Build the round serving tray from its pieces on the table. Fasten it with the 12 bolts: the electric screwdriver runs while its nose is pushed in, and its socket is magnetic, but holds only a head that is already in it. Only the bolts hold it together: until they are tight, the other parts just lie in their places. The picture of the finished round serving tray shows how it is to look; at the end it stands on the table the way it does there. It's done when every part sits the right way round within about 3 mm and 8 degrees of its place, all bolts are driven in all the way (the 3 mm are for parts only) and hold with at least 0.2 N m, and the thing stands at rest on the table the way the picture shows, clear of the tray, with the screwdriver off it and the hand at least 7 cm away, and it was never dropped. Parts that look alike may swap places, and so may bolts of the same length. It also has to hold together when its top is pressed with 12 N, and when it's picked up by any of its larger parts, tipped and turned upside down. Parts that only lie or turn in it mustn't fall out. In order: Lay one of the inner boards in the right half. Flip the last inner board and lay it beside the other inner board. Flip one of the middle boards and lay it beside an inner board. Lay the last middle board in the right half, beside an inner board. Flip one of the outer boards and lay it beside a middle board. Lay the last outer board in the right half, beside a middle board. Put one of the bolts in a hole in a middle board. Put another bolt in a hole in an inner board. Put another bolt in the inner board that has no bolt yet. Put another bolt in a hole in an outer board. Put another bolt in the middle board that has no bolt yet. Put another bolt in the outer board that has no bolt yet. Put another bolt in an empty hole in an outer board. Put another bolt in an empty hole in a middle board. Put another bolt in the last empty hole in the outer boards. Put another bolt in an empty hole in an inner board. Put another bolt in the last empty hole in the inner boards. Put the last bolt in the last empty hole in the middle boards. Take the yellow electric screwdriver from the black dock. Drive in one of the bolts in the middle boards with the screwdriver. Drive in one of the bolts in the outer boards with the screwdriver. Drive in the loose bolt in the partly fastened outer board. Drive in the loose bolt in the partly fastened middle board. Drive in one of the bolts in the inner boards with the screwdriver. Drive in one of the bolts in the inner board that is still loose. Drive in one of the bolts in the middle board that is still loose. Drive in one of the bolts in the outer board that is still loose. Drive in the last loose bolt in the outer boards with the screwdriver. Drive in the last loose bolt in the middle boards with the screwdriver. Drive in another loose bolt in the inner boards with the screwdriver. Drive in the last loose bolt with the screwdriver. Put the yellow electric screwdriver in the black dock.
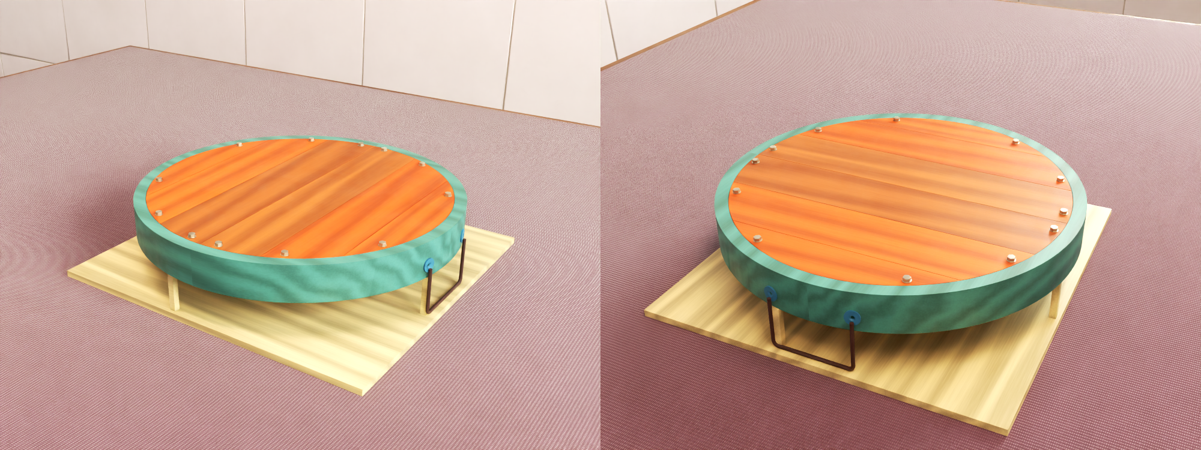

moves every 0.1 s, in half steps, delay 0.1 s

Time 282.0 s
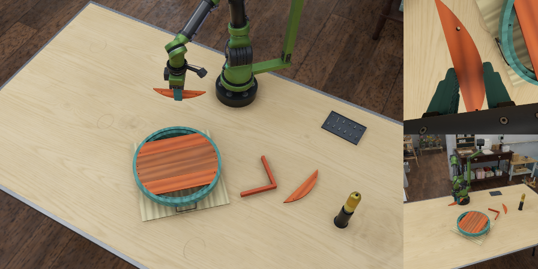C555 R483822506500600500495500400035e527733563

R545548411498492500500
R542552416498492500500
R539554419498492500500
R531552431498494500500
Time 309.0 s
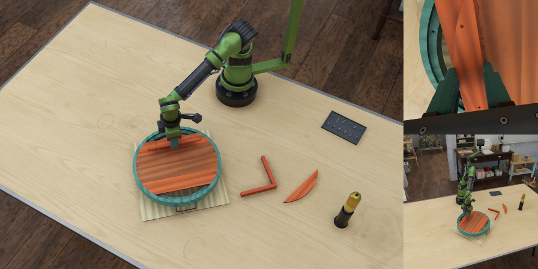C555 R476838474499600507524507403035e532745509

R498500499
hold
R500500500
hold
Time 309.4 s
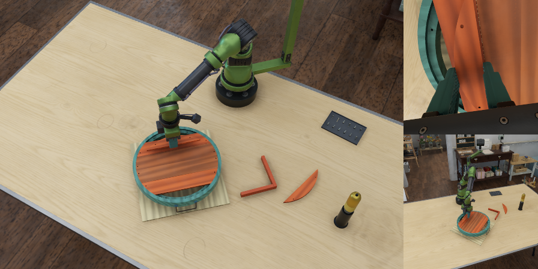C555 R476838474500600507523507403035e532745509

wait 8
R498504511
R495508524
R493510539
R491510547
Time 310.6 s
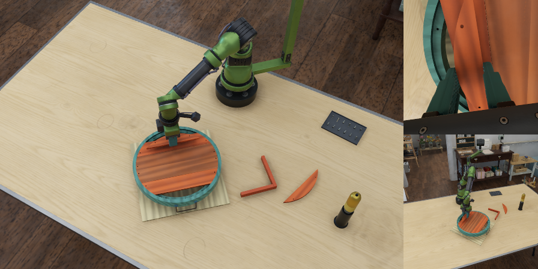C555 R475839477500600507523507403035e531744510

R492512545
R494514534
R495514522
R498516509
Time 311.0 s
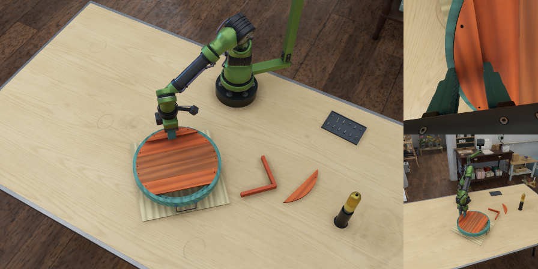C555 R473842485500600507523507403035e530742513

hold
R500504498
R497502497
R497502497
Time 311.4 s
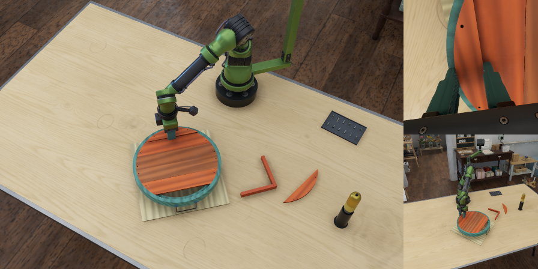C555 R473844486500600507523507403035e530743512

R499502496498500500500
R499502496494500501500
R500502498492500502500
R500504498492500502500
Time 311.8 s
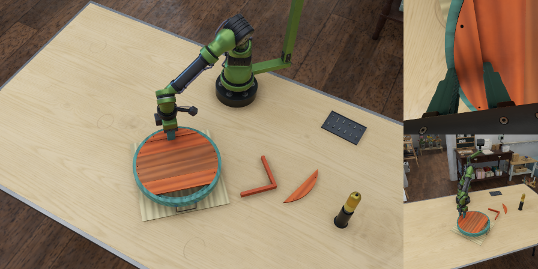C555 R473845486500600504523504403035e529743513

R500504498492500502500
R501504498494500499500
hold
R501502498498500500500
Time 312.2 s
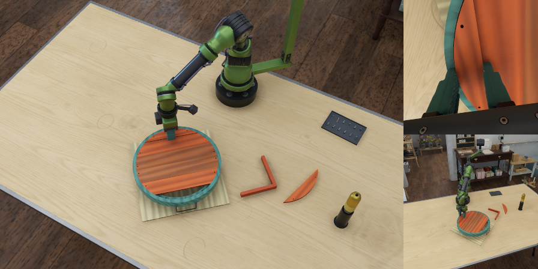C555 R473845486500600501523501403035e529742514

hold
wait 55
R501502498498500500516
hold
hold
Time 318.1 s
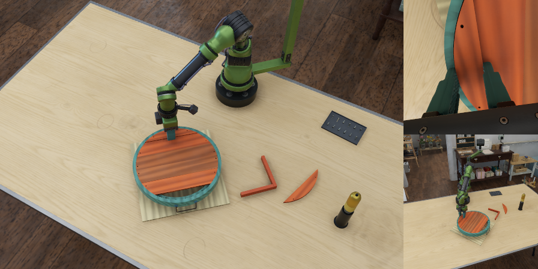C555 R473845486499600500523500403035e529742515

R500502500
R499502502500500500500
hold
hold
R500490500
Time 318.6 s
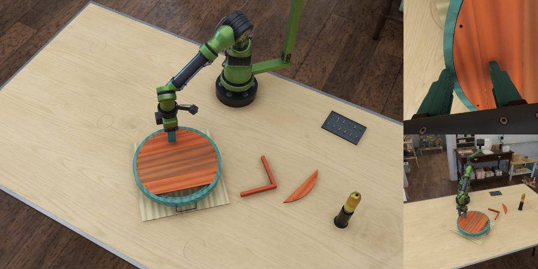C555 R473845485499600500523500403051e529742515

R502476500500500500513
R513470495500498500500
R530474489500496500500
R556484477500492500500
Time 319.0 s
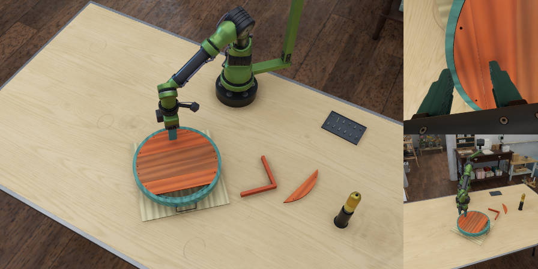C555 R476840484499600500525500403063e531739519

R579496467500490500500
R594504462500488500500
R597506459500486500500
R599506458500486500500
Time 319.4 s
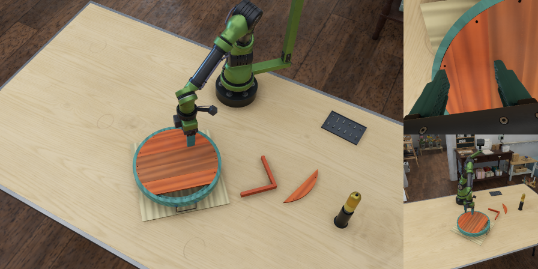C555 R492839478499600500532500405064e536737523

R599504456500486498500
R599504456500486498500e534504498
R599504456500486500500
R601504456500486500500
